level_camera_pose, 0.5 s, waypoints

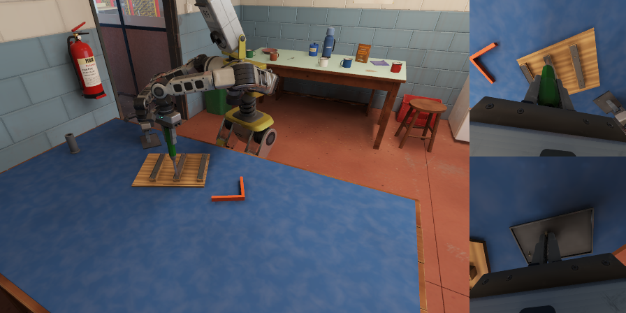R -476 718 1263, 0 100 0, -41 1 91, 4. L -260 525 923, 1 100 0, -81 1 58, 28. Base. Camera 734, 0 55 84, 100 1 0
R381680566500600500459501591004 L435631481501600500419501558028 B500500500

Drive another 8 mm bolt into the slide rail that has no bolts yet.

R381680565500600499459501591000 L435631481501600500419501558000
